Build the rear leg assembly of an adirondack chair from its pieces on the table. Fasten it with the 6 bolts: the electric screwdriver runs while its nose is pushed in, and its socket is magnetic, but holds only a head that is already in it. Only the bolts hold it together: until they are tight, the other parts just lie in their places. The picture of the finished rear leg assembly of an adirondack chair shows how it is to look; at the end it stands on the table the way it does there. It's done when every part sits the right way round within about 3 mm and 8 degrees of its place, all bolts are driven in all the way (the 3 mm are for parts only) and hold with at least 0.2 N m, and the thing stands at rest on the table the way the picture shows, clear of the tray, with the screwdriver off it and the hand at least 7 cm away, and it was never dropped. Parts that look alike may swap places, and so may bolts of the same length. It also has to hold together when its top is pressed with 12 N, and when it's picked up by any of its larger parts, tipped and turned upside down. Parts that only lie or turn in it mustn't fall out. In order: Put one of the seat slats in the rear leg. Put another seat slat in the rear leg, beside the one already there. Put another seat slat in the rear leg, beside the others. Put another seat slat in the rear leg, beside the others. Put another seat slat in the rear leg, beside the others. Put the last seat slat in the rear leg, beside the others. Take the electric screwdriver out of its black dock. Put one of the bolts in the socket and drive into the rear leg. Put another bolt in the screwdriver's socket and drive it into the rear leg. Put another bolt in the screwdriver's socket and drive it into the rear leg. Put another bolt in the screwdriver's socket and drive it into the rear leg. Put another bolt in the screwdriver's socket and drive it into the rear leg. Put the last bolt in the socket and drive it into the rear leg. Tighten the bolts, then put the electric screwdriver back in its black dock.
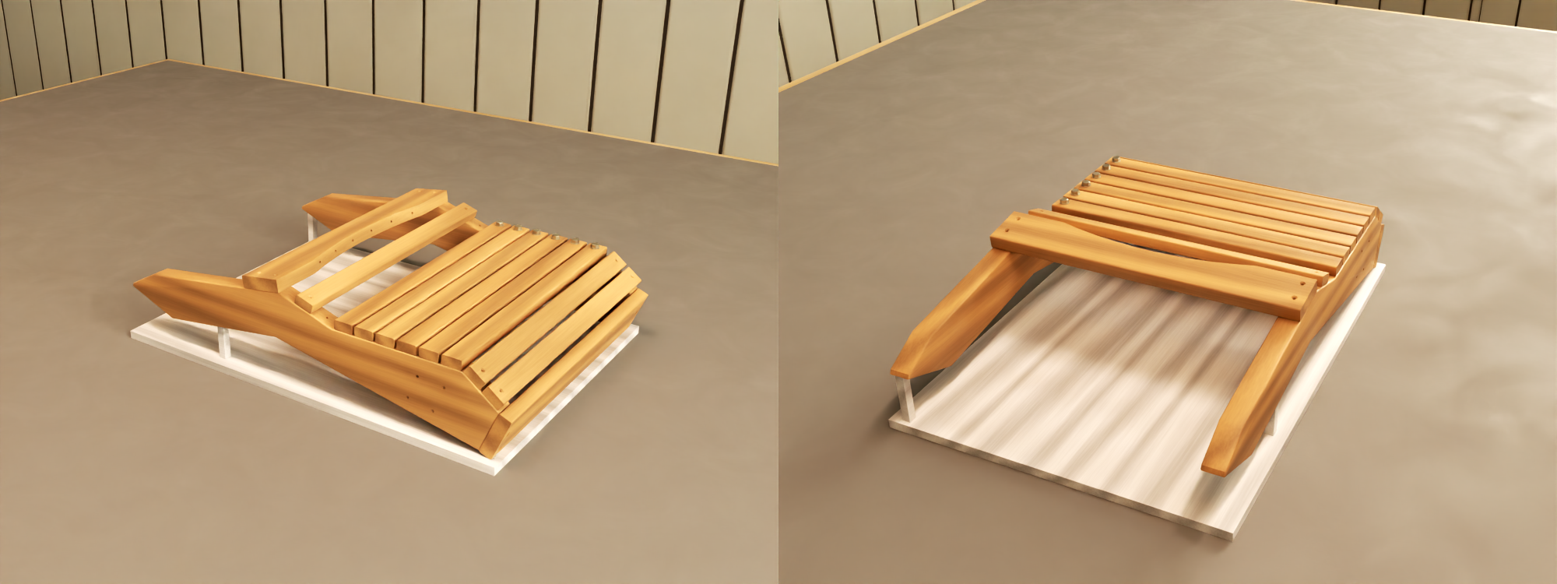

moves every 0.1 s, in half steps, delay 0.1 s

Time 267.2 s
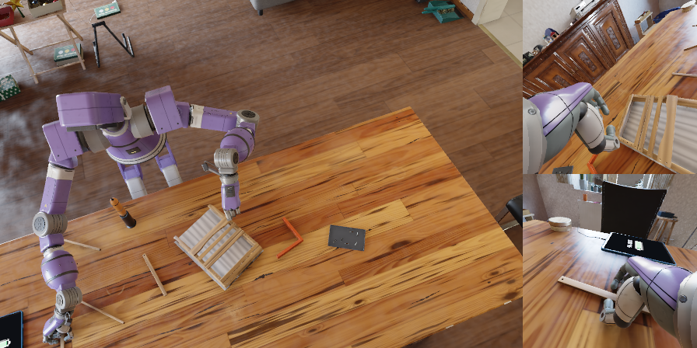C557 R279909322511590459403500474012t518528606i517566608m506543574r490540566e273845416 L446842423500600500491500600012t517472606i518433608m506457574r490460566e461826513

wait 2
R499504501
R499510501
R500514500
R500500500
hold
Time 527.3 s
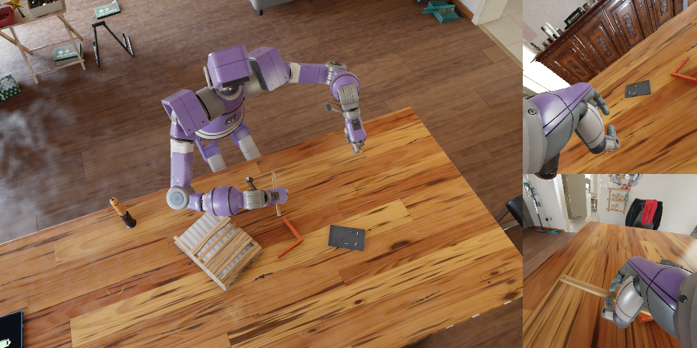C557 R487886463494590544599500513003t518533606i518558608m506545563r490543556e395853446 L565842490501600500466500594013t517473606i518433608m507456574r490460566e555829579

R450464414505528503500t500505497
R446488409505532503500e436466498
R440500403505534503500
R440502403504534502500
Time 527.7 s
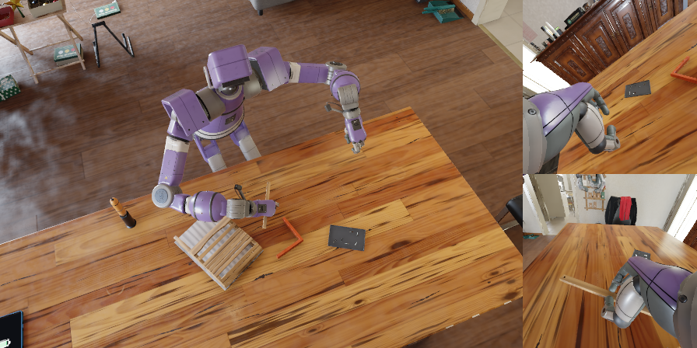C557 R475879442503588547599502489003t518533606i518558608m506545563r490543556e380844444 L565842490501600500466500594013t517473606i518433608m507456574r490460566e555829579

R440506406504534502500
R440504406503536503500
R440506406504536504500
R443504406505536503500
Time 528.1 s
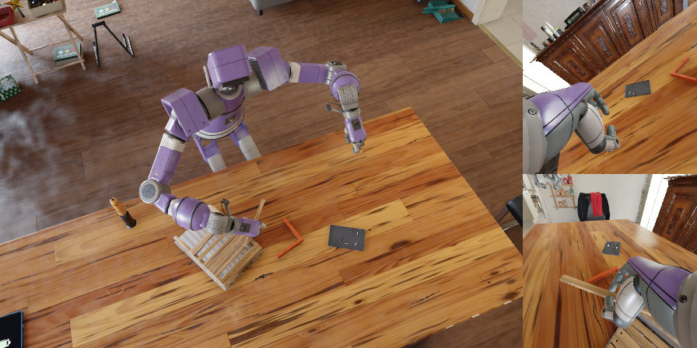C557 R465880425512587548595504468003t518533606i518558608m506545563r490543556e372841445 L565842490501600500466500594013t517473606i518433608m507456574r490460566e555829579

R440506403504536502500
R440506406503534503500
R441504410503534503500
R448504418503530503500
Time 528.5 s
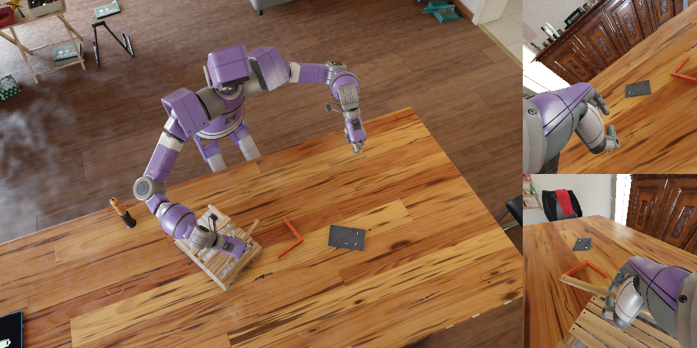C557 R453881406522586547584507446003t518533606i518558608m506545563r490543556e368837446 L565842490501600500466500594013t517473606i518433608m507456574r490460566e555829579

R461508438503522503500
R479514465501514501500
R492518485
R499520496e500500500
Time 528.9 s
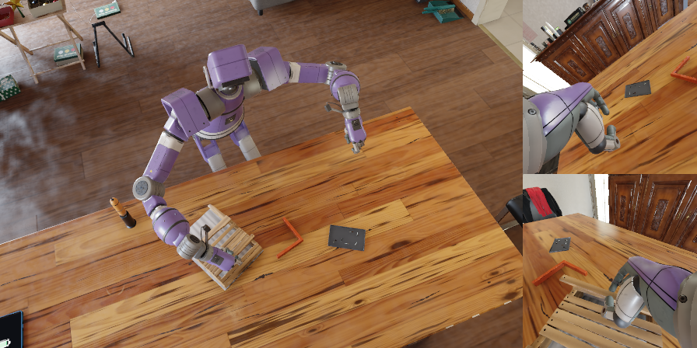C557 R446883394528585544575509434003t518533606i518558608m506545563r490543556e367837445 L565842490501600500466500594013t517473606i518433608m507456574r490460566e555829579

hold
hold
hold
hold
hold
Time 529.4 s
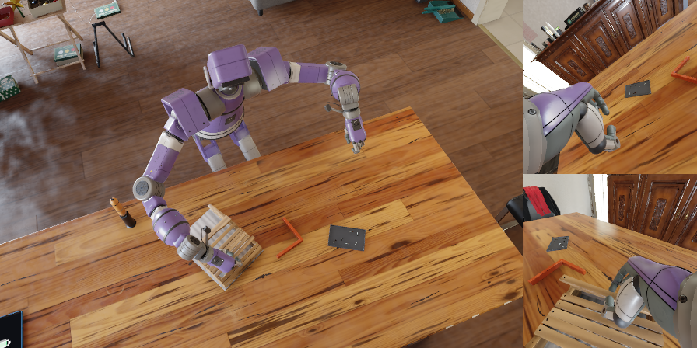C557 R446885394528585544575509434003t518533606i518558608m506545563r490543556e368837445 L565842490501600500466500594013t517473606i518433608m507456574r490460566e555829579

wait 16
Rt499505497
hold
hold
Rt500505497
hold
